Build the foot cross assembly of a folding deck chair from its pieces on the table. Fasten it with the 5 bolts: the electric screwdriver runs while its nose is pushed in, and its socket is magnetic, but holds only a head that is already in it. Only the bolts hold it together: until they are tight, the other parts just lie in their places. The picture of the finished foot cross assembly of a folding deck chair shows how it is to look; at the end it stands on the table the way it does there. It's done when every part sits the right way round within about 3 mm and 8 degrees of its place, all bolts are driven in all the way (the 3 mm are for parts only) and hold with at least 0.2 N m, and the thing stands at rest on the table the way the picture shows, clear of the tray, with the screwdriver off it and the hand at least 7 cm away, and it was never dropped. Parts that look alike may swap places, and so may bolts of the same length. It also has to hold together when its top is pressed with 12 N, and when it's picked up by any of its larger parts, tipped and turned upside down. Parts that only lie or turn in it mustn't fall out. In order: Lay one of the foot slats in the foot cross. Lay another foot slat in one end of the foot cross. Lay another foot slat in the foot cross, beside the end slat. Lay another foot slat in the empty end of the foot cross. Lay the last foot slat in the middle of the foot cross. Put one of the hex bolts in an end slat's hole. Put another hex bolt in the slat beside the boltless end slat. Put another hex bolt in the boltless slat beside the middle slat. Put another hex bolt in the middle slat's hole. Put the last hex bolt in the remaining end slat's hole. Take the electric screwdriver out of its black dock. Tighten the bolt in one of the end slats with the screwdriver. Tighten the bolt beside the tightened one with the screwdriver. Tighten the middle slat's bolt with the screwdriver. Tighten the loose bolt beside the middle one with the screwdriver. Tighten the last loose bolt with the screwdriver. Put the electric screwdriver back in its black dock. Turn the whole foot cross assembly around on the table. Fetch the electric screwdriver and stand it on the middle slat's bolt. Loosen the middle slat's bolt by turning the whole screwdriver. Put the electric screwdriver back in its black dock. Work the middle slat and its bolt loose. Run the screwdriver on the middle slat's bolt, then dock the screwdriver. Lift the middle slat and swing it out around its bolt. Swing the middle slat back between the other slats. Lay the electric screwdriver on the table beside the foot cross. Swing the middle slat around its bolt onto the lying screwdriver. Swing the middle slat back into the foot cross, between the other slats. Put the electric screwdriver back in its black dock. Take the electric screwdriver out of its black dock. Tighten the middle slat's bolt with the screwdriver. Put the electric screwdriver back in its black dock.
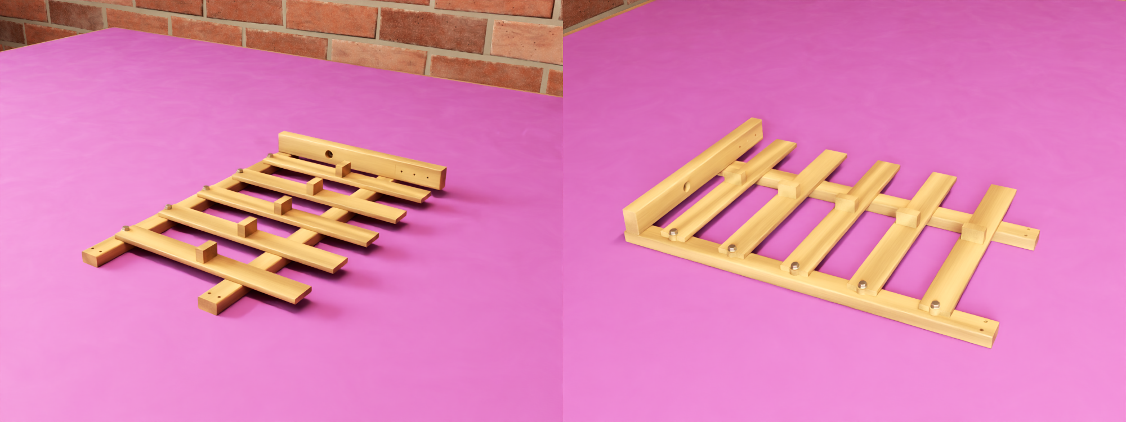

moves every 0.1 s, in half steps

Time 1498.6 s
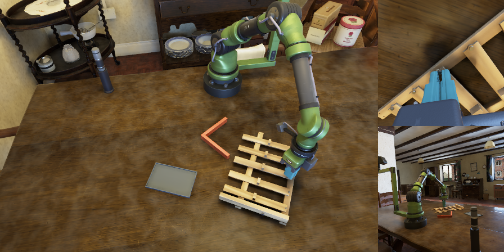C548 R578679359500600500420500440005e566582425

hold
hold
hold
hold
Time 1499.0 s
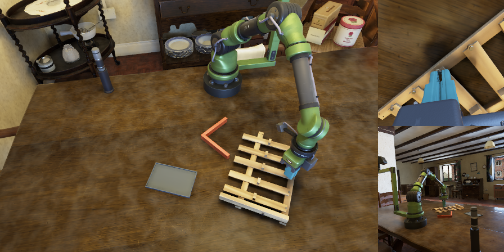C548 R578679359500600500420500440005e566582425

hold
hold
hold
hold
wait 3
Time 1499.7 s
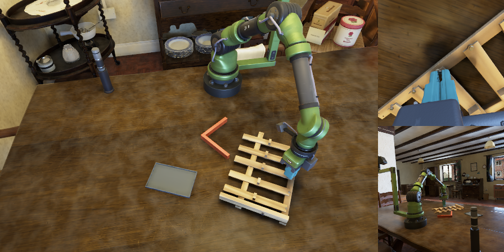C548 R578679359500600500420500440005e566582425

hold
hold
hold
hold
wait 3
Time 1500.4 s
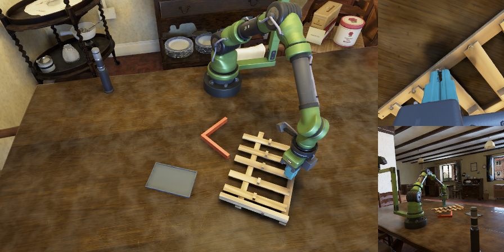C548 R578679359500600500420500440005e566582425

hold
hold
hold
hold
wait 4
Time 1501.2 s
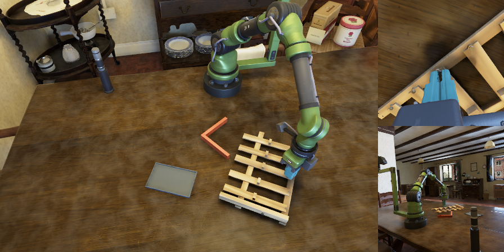C548 R578679359500600500420500440005e566582425

hold
hold
hold
hold
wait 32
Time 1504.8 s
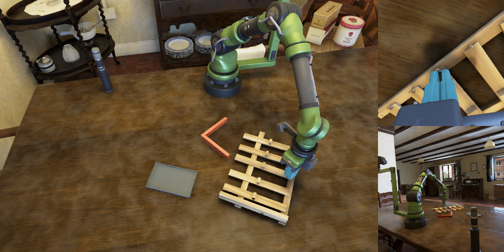C548 R578679359500600500420500440005e566582425

hold
hold
hold
hold
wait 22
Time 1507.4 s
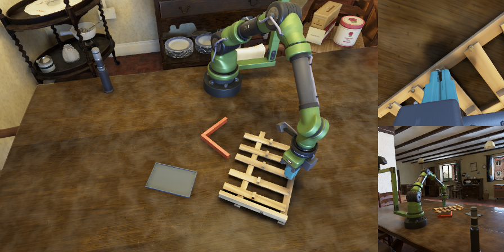C548 R578679359500600500420500440005e566582425

hold
hold
hold
hold
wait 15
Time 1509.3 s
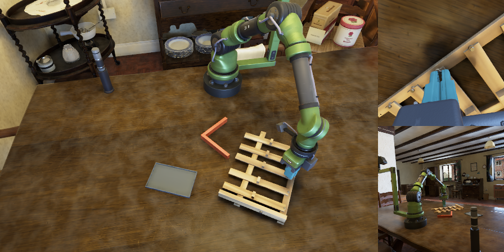C548 R578679359500600500420500440005e566582425

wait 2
R500498500500498500500
R500498500500496500500
R499498499501488501500
R497498500501476501500
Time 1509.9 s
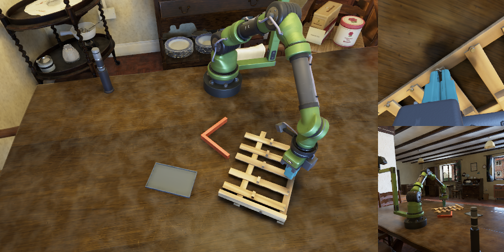C548 R578679359500600500423500436005e566582425

R497500500500470500500
R497500497500466500500
R497498497500462500500
R497498497500460500500
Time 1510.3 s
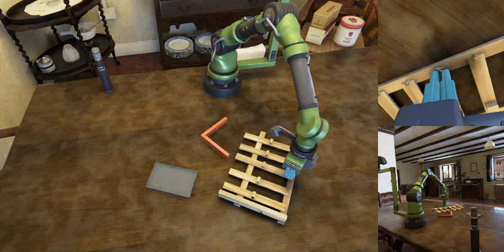C548 R578679359500600500439500421005e563582424

R499498496500462500500
R500498497500462500500
R499500496500462500500
R499500496499462501500
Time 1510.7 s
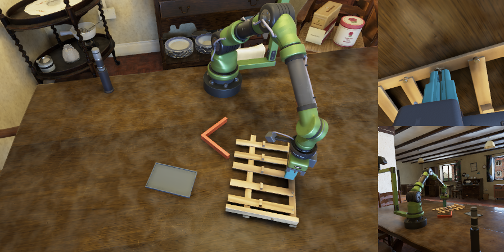C548 R577679358500600500469500405005e561582423

R499500496499462501500
R500498497500460500500
R500500497500460500500
R500500497500462500500
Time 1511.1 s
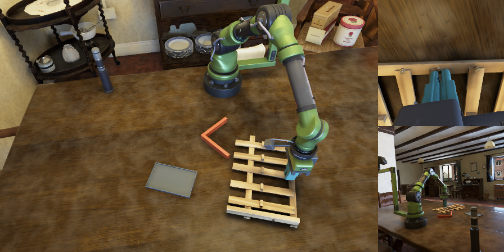C548 R577679357500600500498500400005e558582422

R500500497500462500500
R502500496500462500500
R502500496500462500500
R500498497500462500500
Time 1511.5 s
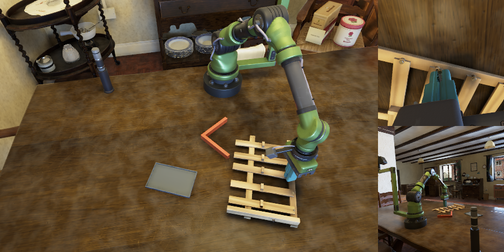C548 R578679356500600500528500404005e556582420

R500498497500464500500
R500500497500468500500
R500500497500476500500
R501500499500486500500
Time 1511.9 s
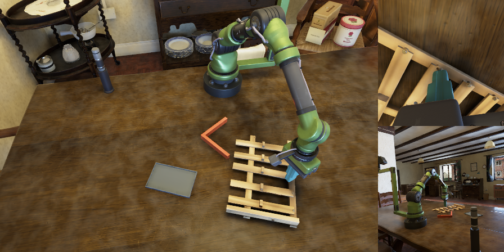C548 R578679356500600500550500414000e554583419

R500502500500492500500
R500500500500500500500
hold
hold
